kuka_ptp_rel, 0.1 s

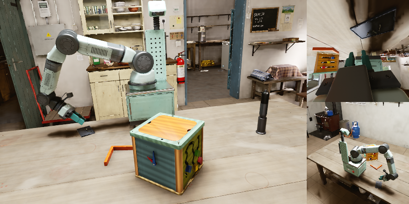R joints 78 64 -16 92 21 75 -18, 29 -380 88, 12 73 -67, -99 4 -13, 24. Camera 1130 -139 536, -94 14 -33, 16 98 -6

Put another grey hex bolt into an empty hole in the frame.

PTP_REL {A1 1.26, A2 2.91, A3 -0.74, A4 -1.96, A5 0.87, A6 1.34, A7 2.20}
